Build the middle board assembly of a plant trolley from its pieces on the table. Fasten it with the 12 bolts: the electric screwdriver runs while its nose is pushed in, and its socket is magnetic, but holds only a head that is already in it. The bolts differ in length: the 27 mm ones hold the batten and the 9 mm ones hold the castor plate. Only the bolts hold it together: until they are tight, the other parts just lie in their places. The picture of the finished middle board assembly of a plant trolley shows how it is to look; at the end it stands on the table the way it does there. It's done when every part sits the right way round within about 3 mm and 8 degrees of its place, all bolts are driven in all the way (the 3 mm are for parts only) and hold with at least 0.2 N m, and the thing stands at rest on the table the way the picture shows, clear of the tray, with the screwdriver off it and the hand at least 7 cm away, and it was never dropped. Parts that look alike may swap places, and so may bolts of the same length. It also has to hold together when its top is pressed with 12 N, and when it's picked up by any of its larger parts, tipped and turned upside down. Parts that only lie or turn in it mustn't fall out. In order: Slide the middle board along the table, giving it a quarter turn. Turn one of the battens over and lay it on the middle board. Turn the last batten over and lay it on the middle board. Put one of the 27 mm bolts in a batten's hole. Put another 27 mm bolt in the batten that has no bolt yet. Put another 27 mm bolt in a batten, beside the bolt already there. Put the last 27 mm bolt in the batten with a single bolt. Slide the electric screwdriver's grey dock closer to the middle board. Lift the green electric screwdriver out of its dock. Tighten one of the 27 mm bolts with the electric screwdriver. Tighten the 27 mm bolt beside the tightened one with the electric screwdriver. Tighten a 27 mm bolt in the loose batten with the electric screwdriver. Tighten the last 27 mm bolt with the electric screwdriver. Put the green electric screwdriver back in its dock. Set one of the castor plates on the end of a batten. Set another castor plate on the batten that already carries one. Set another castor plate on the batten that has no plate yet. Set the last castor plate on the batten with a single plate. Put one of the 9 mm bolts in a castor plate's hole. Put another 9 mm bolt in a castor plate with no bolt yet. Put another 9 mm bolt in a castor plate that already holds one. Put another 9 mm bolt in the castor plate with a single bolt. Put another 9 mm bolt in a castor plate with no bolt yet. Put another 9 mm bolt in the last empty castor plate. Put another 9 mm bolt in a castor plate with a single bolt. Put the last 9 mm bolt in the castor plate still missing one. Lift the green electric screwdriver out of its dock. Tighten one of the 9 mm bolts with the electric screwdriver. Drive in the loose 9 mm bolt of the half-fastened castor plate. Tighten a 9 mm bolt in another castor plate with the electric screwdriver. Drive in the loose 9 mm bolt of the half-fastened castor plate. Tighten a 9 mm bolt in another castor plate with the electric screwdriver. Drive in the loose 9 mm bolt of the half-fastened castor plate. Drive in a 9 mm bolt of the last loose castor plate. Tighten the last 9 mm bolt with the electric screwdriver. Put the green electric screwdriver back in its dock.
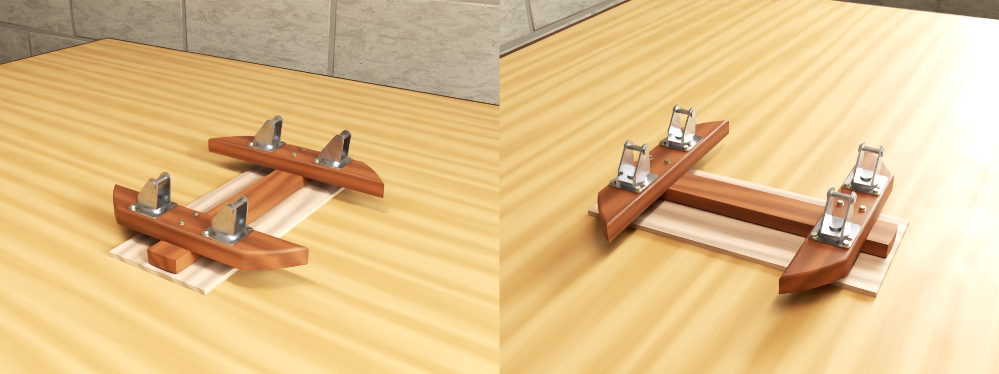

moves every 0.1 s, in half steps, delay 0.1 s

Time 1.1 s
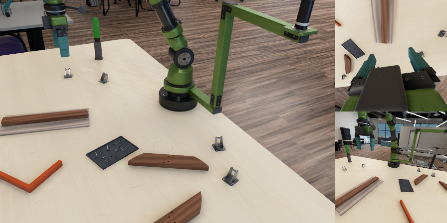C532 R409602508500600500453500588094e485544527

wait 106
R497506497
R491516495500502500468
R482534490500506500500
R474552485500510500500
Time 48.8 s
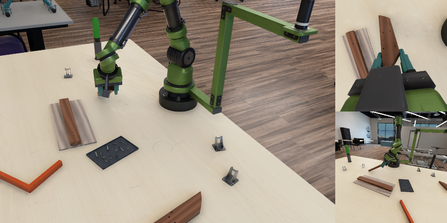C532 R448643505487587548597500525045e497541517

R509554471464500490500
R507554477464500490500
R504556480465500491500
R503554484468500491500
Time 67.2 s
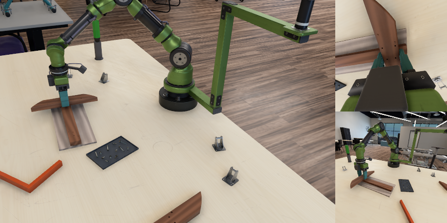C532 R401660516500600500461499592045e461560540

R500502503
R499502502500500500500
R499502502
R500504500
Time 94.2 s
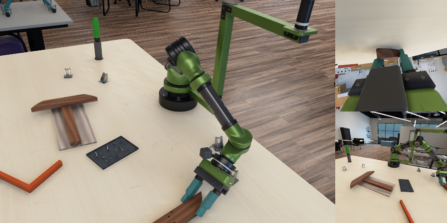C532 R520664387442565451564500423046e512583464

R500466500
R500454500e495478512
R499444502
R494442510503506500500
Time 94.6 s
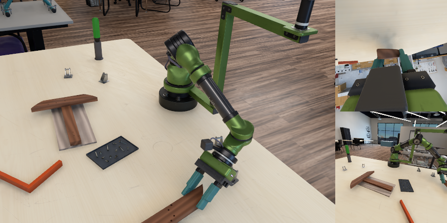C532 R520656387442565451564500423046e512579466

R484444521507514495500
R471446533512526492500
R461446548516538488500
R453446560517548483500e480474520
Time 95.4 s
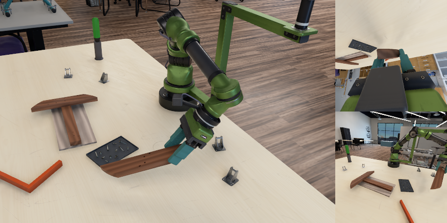C532 R504631407443582498510504401046e506565476

R440438538476574482500
R442442529471572485500e460476537
R445448521467570487500
R446454513464570490500
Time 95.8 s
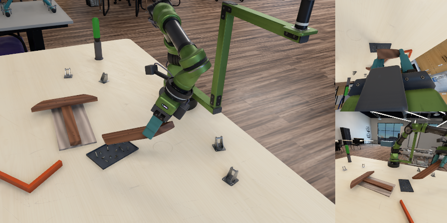C532 R491618414459591509455488411046e498559484

R450460509461570493500
R451468505460568494500
R451472502460568497500
R452474500457568500500e477484538
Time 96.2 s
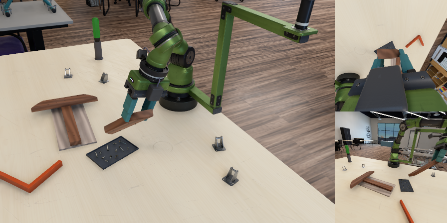C532 R480610416468595500417471453046e491555492

R452478497455566500500
R451484495455566500500
R451490492453566502500
R453496490451564505500
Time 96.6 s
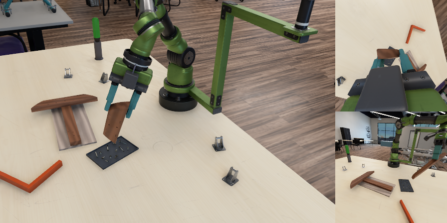C532 R469606415464592485407465510046e487551500

R453500490451564507500
R454504492450562509500
R457508491450562512500
R461514490450562515500e509502489
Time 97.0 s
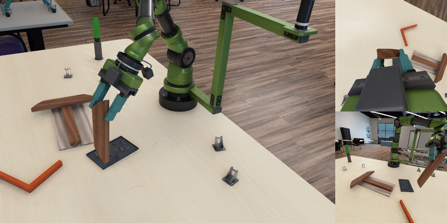C532 R459606413449581472426475563046e488548506

R465518488450560520500
R472526486456560525500
R482530484465558528500
R490532481475552529500
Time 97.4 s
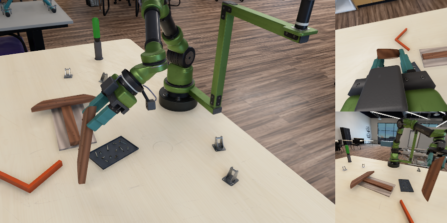C532 R452611410424561477466493594046e491550499

R499534480485544526500
R505534483491532522500
R506534490497522516500
R510532495499512504500
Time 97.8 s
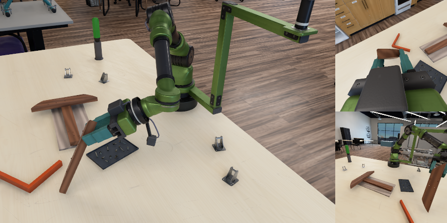C532 R451619406411544496495500600046e497562481

R518530497501504493500
R530528500500500482500
R545532500500500470500
R551538500500500463500
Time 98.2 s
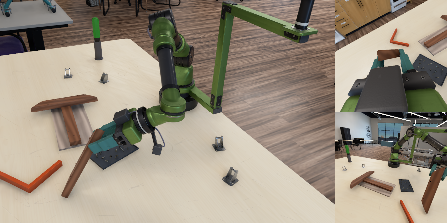C532 R456625406413550500500499600046e498566477

R552540498499498462500e475502507
R551544500499498462500
R548546500499498462500
R545548500500498460500
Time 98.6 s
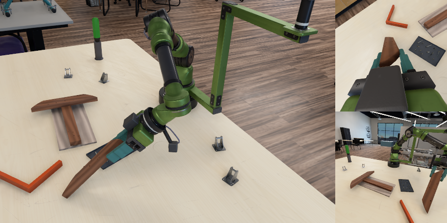C532 R468633406429571500500500600046e495566478

R541550502500498460500
R537552500500500463500
R534554501502500462500
R533552502502500462500
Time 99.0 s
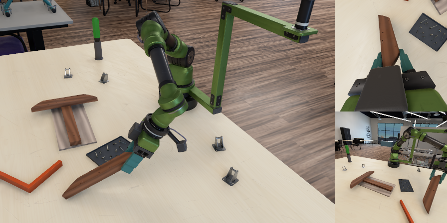C532 R477643406451587500499500600046e490569478

R531554504500500463500
R530554502500500463500
R527556500500500463500e455542500
R523554499500500463500
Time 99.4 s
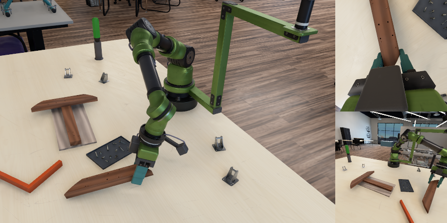C532 R483655406475597500499500600045e482574479

R516554500501500466500
R510544501501500472500
R506530500499500480500
R500518500499502489521
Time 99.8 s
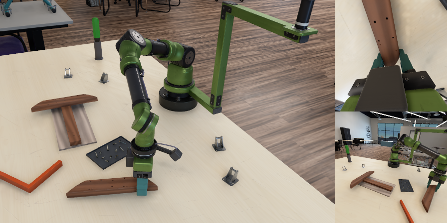C532 R486665406497600500499500600045e474584479

hold
hold
R500500500
hold
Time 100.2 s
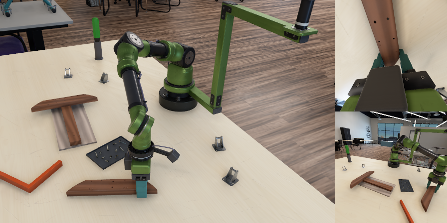C532 R486667406500600500499500600052e472586479

hold
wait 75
R496496499
R490490499
R473492500
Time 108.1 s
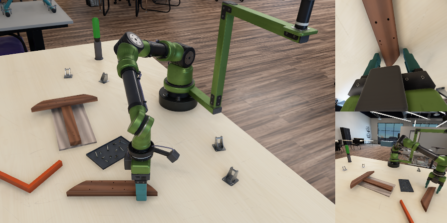C532 R486666406501600500500500600066e472586479

R456496501500498500500
R445500502
R442504499
R440504498
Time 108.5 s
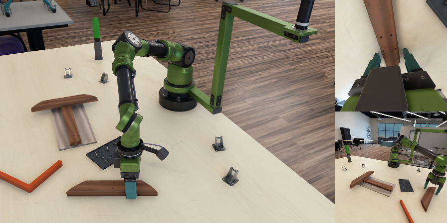C532 R478665406500600500499500600066e470586481

R446504498e487520502
R463506497500498500500
R482508500
R492504501
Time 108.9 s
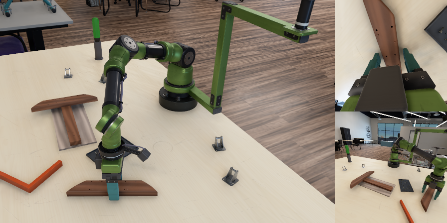C532 R467666406501600500498500600066e468589481

R497502500
hold
R503500500500500500460
R500500500500500500460
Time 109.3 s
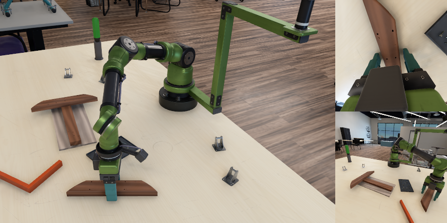C532 R466667406501600500498500600066e467590481

R500500500500500500460
hold
hold
R500500500500500500460
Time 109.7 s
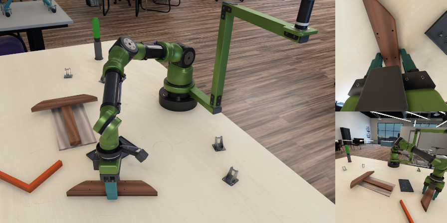C532 R466667406501600500498500600048e468590481

R500500500500500500490
R500500500500500500490
R500500500500500500490
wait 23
R500494500
R500486500
R497476503500506500500
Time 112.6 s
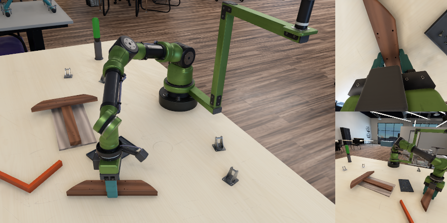C532 R466666406501600500498500600045e468590481

R493466508500512500500
R483464517500524500500
R473468527500540500500
R463476539500556500500
